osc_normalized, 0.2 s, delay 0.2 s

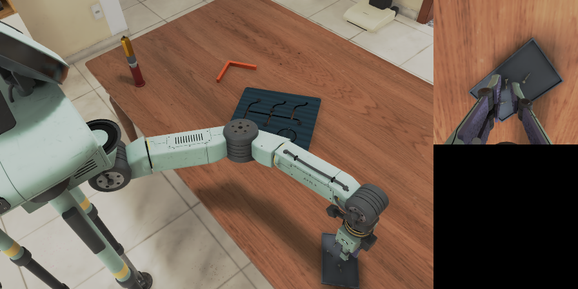R 624 -503 41, 0 1 -100, -100 -5 0, 15. Base. Camera 178 -699 1014, 31 57 -76, 80 -58 -11

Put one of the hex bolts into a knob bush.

[-0.005, -0.004, -0.066, -0.011, -0.009, 0.014, 0.85, 0.000, 0.000, 0.000]
